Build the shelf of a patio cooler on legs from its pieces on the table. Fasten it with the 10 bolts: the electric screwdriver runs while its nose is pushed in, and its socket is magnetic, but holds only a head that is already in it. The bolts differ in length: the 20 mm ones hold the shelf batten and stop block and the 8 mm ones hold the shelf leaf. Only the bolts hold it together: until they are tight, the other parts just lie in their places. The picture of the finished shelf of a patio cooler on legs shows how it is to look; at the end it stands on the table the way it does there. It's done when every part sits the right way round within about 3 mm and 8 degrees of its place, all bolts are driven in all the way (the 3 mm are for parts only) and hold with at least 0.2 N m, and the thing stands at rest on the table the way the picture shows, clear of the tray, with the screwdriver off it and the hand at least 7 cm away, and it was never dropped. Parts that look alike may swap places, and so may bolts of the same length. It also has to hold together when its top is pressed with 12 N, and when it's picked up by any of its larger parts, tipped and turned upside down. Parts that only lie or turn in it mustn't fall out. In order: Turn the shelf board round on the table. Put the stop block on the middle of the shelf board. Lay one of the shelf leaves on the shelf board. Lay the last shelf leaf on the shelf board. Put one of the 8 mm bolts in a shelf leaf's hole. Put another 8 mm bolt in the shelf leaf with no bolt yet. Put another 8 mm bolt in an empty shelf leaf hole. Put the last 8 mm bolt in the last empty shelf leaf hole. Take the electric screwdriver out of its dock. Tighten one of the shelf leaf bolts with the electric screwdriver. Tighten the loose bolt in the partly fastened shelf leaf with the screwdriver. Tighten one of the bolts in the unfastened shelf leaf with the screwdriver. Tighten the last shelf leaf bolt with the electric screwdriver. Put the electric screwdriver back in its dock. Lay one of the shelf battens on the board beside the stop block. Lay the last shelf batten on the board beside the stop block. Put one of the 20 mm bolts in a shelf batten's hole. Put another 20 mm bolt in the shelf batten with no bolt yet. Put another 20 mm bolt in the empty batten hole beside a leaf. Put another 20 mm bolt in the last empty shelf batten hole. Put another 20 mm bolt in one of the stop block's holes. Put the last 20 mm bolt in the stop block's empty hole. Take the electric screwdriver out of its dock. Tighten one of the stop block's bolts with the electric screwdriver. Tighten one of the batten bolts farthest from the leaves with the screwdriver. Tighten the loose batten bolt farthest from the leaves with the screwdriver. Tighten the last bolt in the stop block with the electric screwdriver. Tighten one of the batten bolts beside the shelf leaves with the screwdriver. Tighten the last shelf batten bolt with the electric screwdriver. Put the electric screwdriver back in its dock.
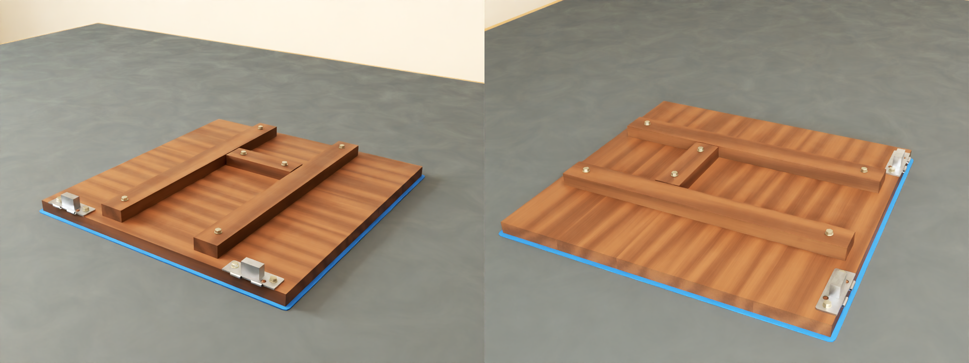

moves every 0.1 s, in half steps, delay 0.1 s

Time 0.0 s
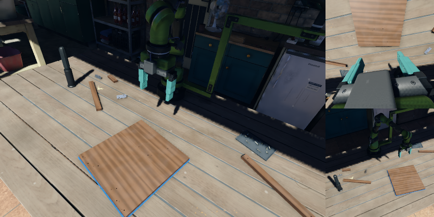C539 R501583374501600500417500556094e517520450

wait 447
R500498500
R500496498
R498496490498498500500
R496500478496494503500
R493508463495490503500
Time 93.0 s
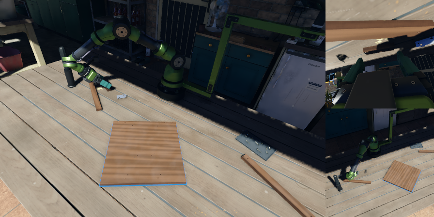C539 R427640477555570545437500578094e460554452

R500520502
R500520502
R500516500
R500512498
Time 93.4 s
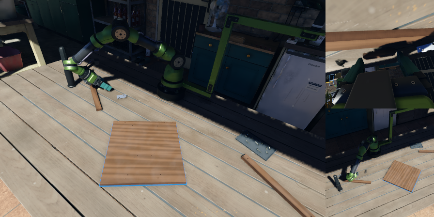C539 R427644478555570545437500578094e458557452

hold
R500502500
R500500500500500500494
hold
R500500500
hold
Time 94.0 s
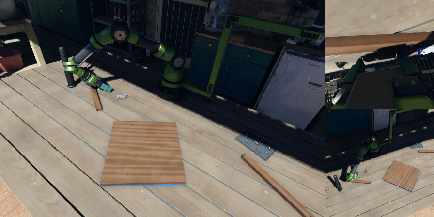C539 R427645478555570545437500578094e458558452

R500500500500500500494
R500500500500500500494
R500500500500500500494
hold
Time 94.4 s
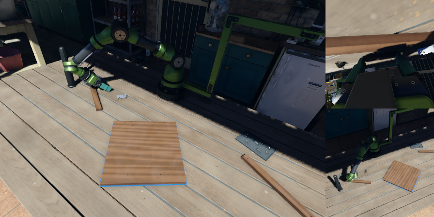C539 R427645478555570545437500578085e458558452

R500500500500500500494
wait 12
R500496500
R500492498498502502500
R502482489497504505500
R504474479493508507500
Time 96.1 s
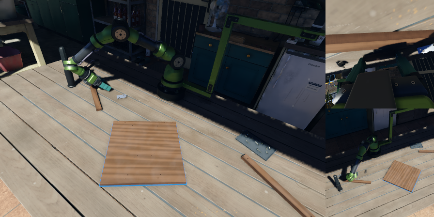C539 R427644477555571544438500578084e458557452

R507470462490512512500
R508470445487516517500
R511474433486518521500
R515480424486520523500
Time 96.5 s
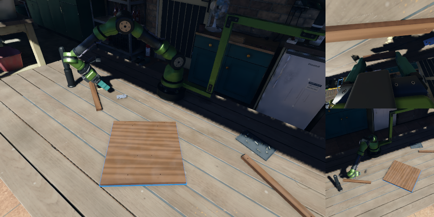C539 R428637467550580532446500584084e463549453

R518486417487522525500
R518492415487520525500
R518494417487520527500
R522496416487522527500
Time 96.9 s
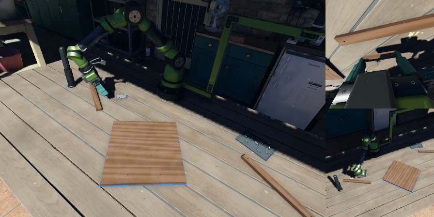C539 R432635449537591517459499591084e473539451

R528496413489522529500
R532496412491520528500
R538496413491520528500
R543496416492522530500
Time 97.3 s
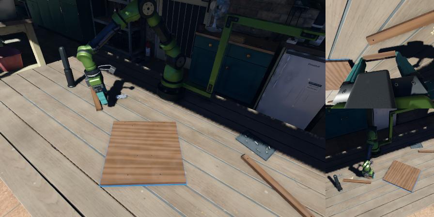C539 R438634430519598506475499597084e485531449

R546494422494522530500
R546494426496522529500
R546496426496522529500
R549500427498522529500
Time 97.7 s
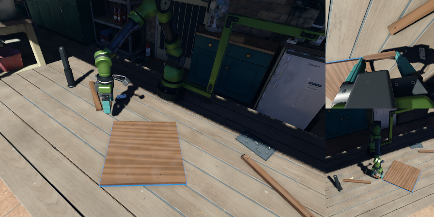C539 R447633415499600501489499599084e499526447

R554502430498520529500
R558502432500520529500
R560502431502522530500
R560504431502522530500
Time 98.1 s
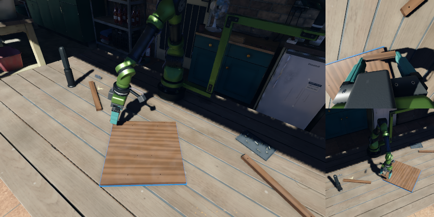C539 R459633400477597502505499600084e512525441

R562506433502522530500
R565508436504522530500
R565508438506522529500
R568510444507520527500e569556448
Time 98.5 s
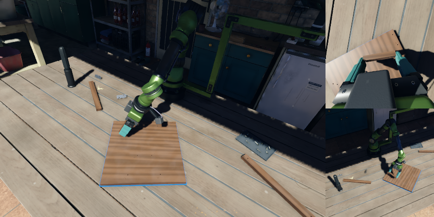C539 R474634383455588511524500597084e529531429

R570512450507520527500e552556453
R566514454507520527500e536560454
R556516462509518523500e524558457
R544520473508514519500e513554463
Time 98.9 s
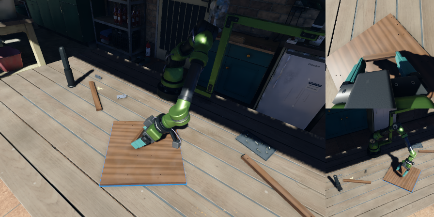C539 R489637372440576525538500592084e541544418

R527520484504508511500
R511516494503504505500
R502510500
R498506502
